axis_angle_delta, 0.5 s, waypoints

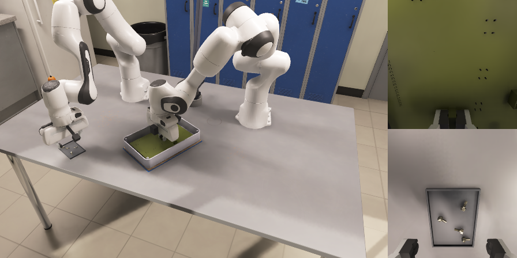R 593 -369 57, 0 0 -100, 93 -37 0, 80. L 403 5 43, 1 0 -100, 45 89 0, 7. Camera 1345 541 880, -75 -30 -59, -37 93 -1

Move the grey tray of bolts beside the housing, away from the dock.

right position: 0.0 0.0 0.0
left position: 0.1 0.0 -0.7; rotation: 1.00 0.00 -0.08 0.4; gripper: 0.0
